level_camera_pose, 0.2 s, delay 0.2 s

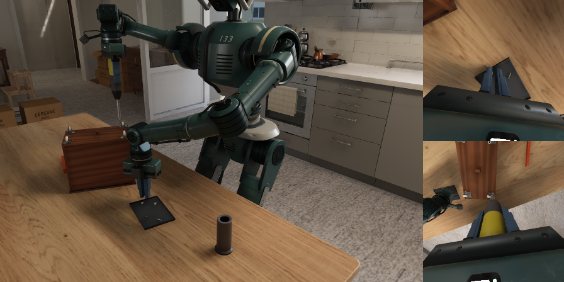R -336 215 1105, 0 100 0, -54 0 84, 37. L -214 547 887, 1 100 0, 97 -1 -26, 8. Base. Camera 577, 0 38 93, 100 -1 0
R416554526500600500446500584037 L446637472501600500597499474008 B500500500

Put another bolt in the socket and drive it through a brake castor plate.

R416555526499600500446500584001 L446637472501600500597499474009
